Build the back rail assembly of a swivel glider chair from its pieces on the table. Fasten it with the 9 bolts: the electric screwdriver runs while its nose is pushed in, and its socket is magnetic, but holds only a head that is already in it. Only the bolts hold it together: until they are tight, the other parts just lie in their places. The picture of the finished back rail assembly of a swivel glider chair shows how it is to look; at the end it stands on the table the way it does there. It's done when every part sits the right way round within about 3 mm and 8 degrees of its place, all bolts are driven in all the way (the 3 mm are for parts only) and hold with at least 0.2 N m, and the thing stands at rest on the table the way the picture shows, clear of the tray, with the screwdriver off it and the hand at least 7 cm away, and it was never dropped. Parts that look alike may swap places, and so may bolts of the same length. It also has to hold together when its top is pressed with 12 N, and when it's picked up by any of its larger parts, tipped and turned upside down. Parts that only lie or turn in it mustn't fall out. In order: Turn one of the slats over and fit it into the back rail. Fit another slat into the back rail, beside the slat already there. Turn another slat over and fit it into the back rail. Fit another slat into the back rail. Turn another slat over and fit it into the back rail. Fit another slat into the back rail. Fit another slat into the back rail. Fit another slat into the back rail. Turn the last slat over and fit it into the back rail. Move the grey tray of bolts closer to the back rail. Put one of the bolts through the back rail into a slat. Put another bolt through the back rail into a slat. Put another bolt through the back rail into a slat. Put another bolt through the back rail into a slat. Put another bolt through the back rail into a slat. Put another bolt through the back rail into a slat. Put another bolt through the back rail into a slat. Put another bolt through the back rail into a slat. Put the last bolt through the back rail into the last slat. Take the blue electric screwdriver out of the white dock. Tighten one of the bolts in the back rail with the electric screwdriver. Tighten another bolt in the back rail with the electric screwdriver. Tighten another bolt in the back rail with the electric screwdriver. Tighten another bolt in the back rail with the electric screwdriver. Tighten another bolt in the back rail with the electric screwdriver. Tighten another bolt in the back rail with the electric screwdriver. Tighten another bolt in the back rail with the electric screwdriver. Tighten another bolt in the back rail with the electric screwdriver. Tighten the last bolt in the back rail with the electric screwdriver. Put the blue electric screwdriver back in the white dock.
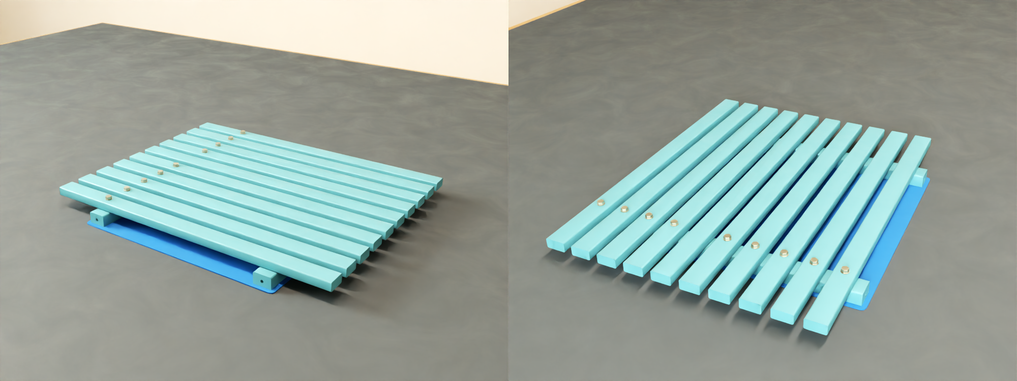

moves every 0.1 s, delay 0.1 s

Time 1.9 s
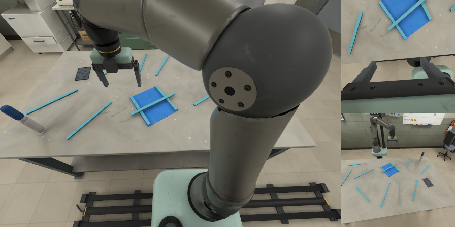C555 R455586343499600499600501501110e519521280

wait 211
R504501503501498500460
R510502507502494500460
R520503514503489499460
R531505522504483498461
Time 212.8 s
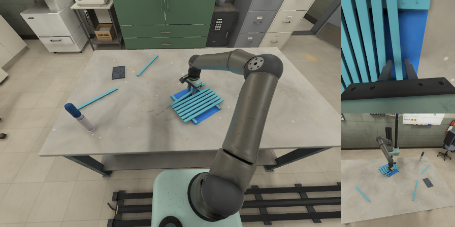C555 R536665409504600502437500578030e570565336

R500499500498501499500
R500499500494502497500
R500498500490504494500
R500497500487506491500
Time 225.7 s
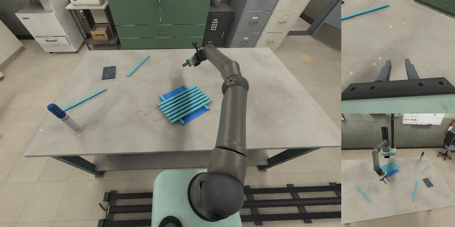C555 R527650467449572548569501573034e562596350

B501439501
B501435500
B501433500
B501431500
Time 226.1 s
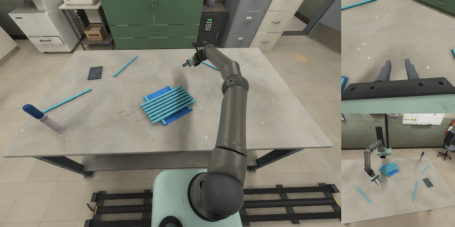C555 R527650467449571548569501573034e561596350

B501430500
B501431500
B500433501
B501436501
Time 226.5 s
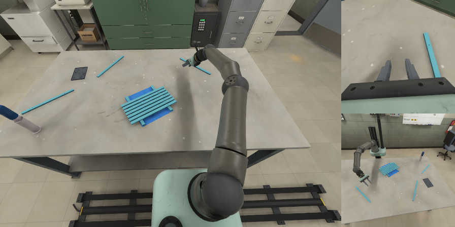C555 R527650467449571548569501573034e561596350

B501439500
B500444500
B501450500
B501455500
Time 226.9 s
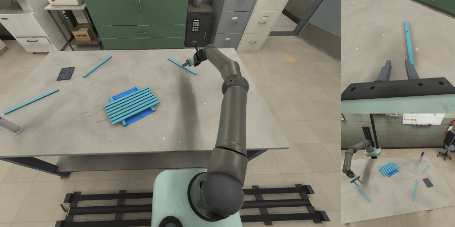C555 R527650467449571548569501573034e562596350

B500462500
B500470500
B500478500
B500487500
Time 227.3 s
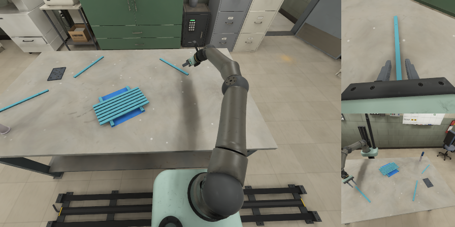C555 R527650467449571548569501573034e564596350

B500495500
hold
hold
hold
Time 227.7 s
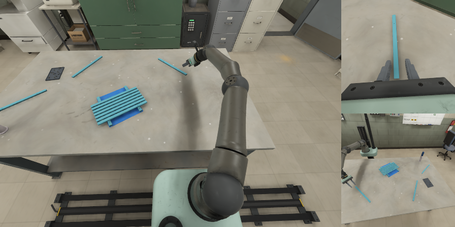C555 R527650467449571548569501573034e565596350

hold
hold
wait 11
R500502499
R499509497
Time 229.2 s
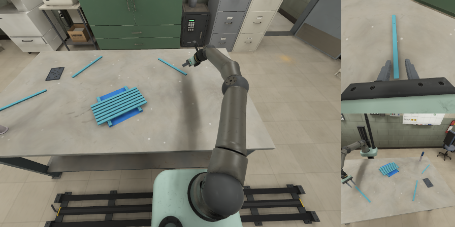C555 R527650467449571548569501573034e565596350

R499517495
R499527493
R500531492500501499500
R500525495
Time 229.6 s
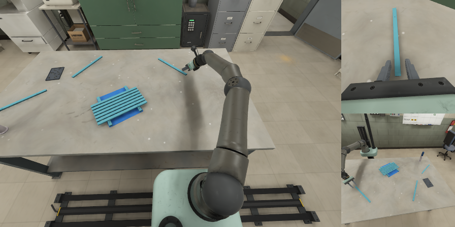C555 R527659465449572548569501573034e568597349

R499516498500500500500
R499511500
R500506500
hold
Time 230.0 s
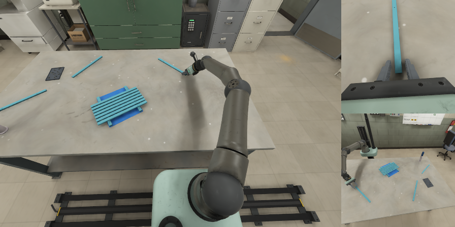C555 R526666464449572548569501572034e569600349

hold
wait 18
R500500500500500500466
hold
hold
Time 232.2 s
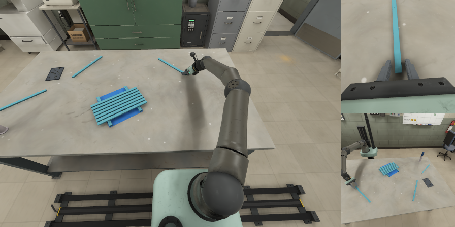C555 R527666464449572548569501572019e569600349

hold
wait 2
R500498500
R500495499
R500490495
